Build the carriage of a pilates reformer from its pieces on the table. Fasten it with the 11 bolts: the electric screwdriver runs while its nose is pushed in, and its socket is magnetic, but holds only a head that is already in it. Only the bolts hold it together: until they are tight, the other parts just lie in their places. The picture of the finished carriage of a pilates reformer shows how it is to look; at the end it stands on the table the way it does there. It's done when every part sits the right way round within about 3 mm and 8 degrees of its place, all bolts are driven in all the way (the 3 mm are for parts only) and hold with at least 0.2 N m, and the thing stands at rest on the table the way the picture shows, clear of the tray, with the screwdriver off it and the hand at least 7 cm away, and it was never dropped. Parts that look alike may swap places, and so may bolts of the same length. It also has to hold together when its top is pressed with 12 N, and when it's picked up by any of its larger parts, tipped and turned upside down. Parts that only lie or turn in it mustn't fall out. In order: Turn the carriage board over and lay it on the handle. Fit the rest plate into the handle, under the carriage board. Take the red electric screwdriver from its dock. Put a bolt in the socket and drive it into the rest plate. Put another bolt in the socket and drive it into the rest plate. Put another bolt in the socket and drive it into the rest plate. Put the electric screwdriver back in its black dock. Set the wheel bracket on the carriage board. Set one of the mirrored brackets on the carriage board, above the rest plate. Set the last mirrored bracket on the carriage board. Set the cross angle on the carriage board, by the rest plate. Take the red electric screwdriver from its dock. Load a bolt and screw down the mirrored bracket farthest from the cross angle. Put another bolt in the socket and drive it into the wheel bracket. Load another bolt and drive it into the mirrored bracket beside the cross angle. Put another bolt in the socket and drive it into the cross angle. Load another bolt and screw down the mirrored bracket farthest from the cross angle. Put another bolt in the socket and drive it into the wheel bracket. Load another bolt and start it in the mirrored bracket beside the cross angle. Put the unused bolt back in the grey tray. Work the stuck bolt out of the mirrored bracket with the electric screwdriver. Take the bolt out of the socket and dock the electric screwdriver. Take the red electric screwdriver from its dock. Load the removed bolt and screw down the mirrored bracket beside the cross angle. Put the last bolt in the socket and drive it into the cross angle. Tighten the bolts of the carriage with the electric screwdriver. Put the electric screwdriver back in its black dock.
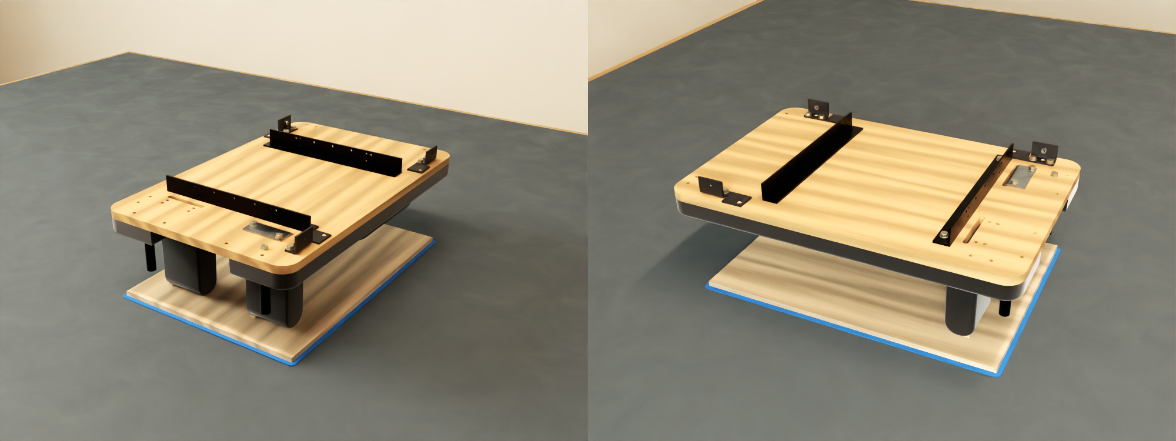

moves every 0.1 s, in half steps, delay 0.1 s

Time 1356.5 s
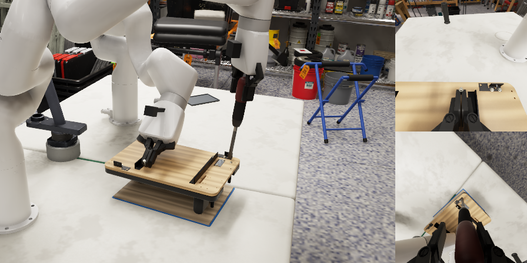C524 R530581497493600499539502408052e439525453 L474624480470562428407500538002e433519578

R494500499497526498500
R497498498498536496500
R497498501498548496500
R498500499499558497500
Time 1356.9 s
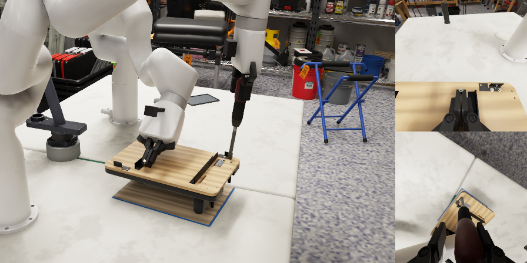C524 R529581497494600499514499401052e437524454 L474624480470562428407500538002e433519578

R498500499499562497500
R501498498498562496500
R499502502497562498500
R500500500497564498500
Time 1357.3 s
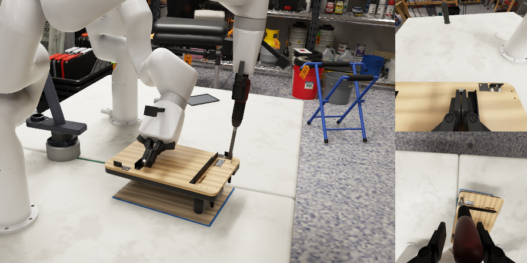C524 R529581497496600499468498405052e435523455 L474624480470562428407500538002e433519578

R501498498497566498500
R500502500497564498500
R499500502496562500500
R500498500496564500500
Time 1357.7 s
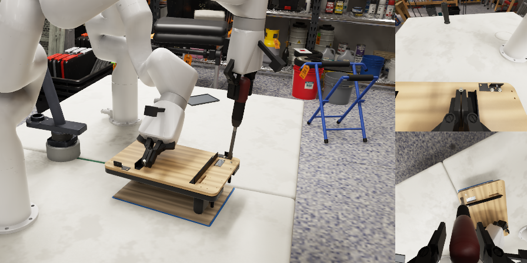C524 R529581498496600498428496431052e434522456 L474624480470562428407500538002e433519578

R501500498497562501500
R500502500497556501500
R500500500497546501500
R500502500497532501500
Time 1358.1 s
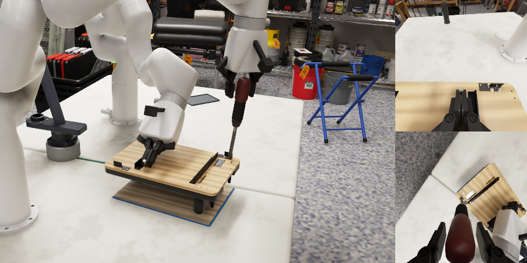C524 R529581498495600498406495465052e434523458 L474624480470562428407500538002e433519578

R499500502498520499500
hold
R500498500500502500500
hold
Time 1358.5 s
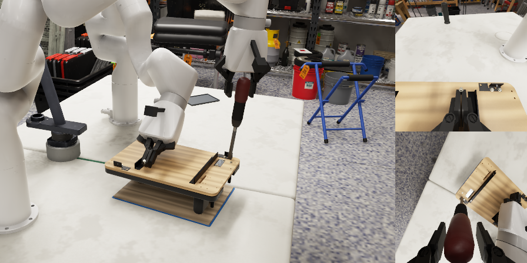C524 R529581498495600498404495474052e434523458 L474624480470562428407500538002e433519578

hold
hold
hold
hold
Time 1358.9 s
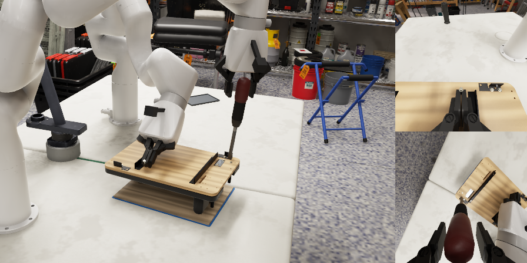C524 R529581498495600498404495474052e434523458 L474624480470562428407500538002e433519578

hold
hold
hold
hold
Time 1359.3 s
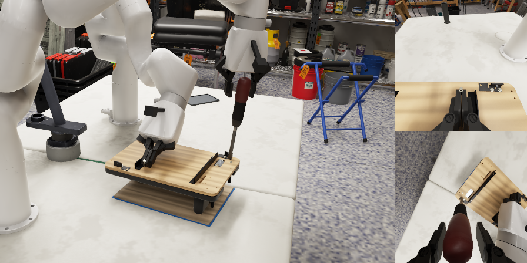C524 R529581498495600498404495473052e434523458 L474624480470562428407500538002e433519578

hold
hold
hold
hold
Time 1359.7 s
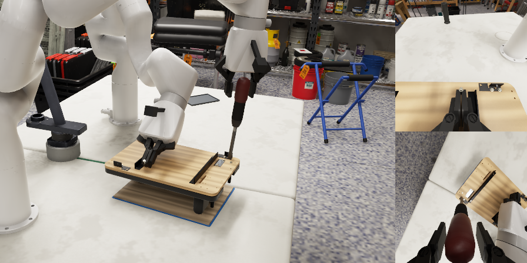C524 R529581498495600498404495473052e434523458 L474624480470562428407500538002e433519578

hold
hold
hold
hold
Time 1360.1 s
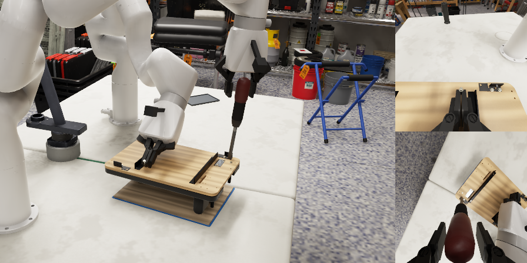C524 R529581498495600498404495473052e434523458 L474624480470562428407500538002e433519578

hold
hold
hold
hold
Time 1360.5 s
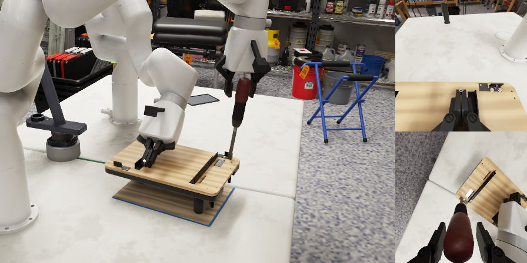C524 R529581498495600498404495473052e434523458 L474624480470562428407500538002e433519578

hold
hold
hold
hold
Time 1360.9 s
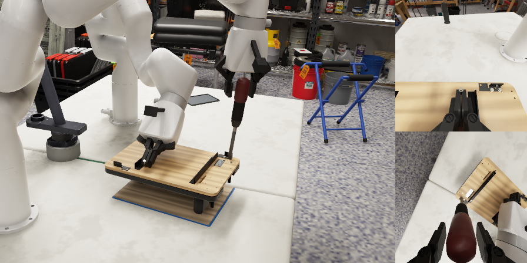C524 R529581498495600498404495473052e434523458 L474624480470562428407500538002e433519578

hold
hold
hold
hold
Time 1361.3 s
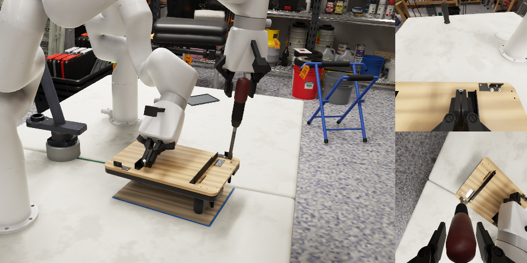C524 R529581498495600498404495473052e434523458 L474624480470562428407500538002e433519578

hold
hold
hold
hold
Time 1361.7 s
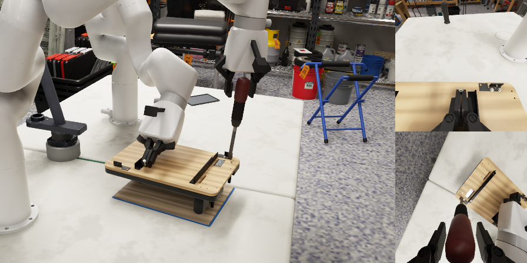C524 R529581498495600498404495473052e434523458 L474624480470562428407500538002e433519578

hold
hold
hold
hold
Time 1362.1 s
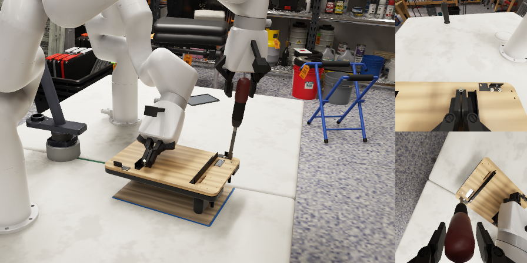C524 R529581498495600498404495473052e434523458 L474624480470562428407500538002e433519578

hold
hold
hold
hold
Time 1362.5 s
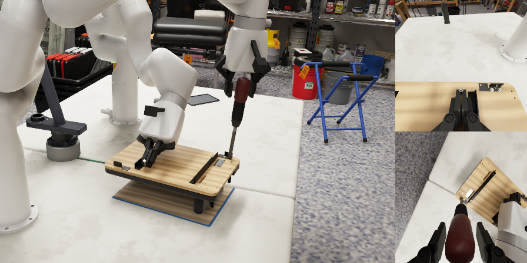C524 R529581498495600498404495473052e434523458 L474624480470562428407500538002e433519578

hold
hold
hold
hold
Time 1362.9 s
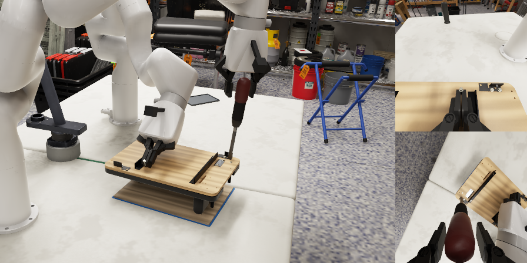C524 R529581498495600498404495473052e434523458 L474624480470562428407500538002e433519578

hold
hold
hold
hold
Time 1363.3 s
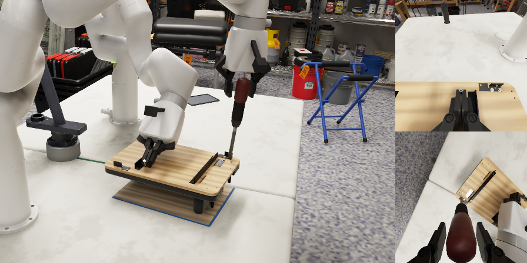C524 R529581498495600498404495473052e434523458 L474624480470562428407500538002e433519578

hold
hold
hold
hold
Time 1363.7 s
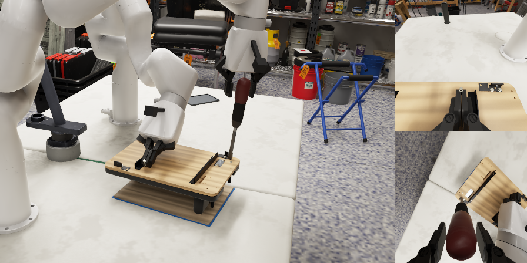C524 R529581498495600498404495473052e434523458 L474624480470562428407500538002e433519578

hold
hold
hold
hold
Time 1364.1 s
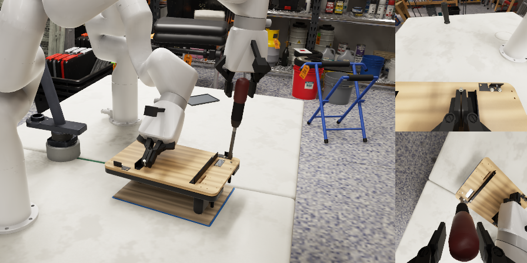C524 R529581498495600498404495473052e434523458 L474624480470562428407500538002e433519578

hold
hold
hold
hold
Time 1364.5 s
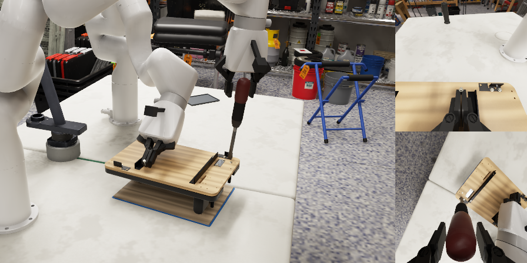C524 R529581498495600498404495473052e434523458 L474624480470562428407500538002e433519578

hold
hold
hold
hold
